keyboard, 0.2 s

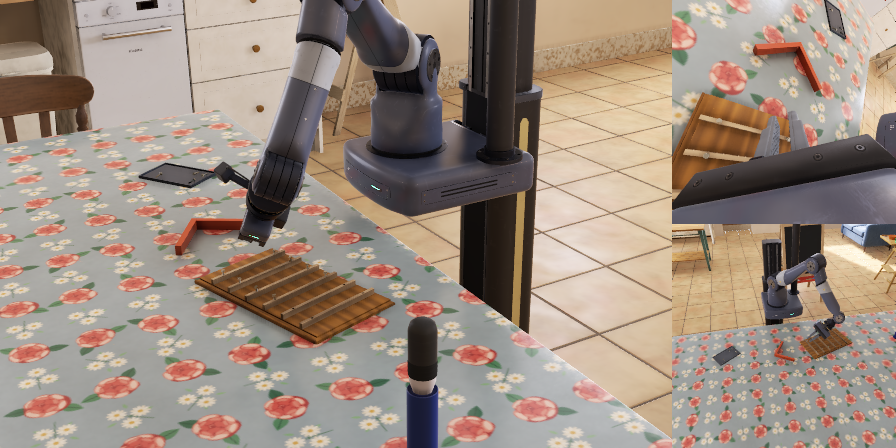R -174 696 1598, -29 68 68, 24 -63 74, 16. Base. Camera 773, -1 40 92, 100 3 0

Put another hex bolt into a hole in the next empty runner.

> a15 r1 w41 i5 q4 l9
